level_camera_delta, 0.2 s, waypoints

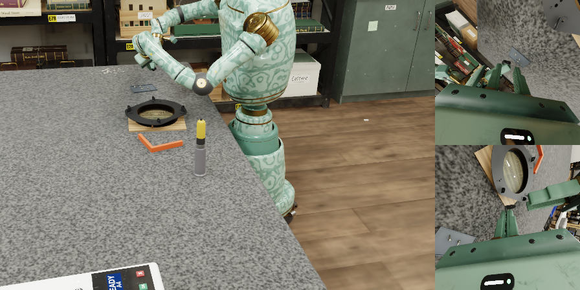R -261 819 2247, -8 70 -71, -9 -71 -70, 1. L -255 790 2196, 7 70 71, -76 50 -41, 26. Base. Camera 975, 2 47 88, 100 -4 0

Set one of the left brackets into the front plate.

R500500500500500500501 L500502502500499500500 B500500500
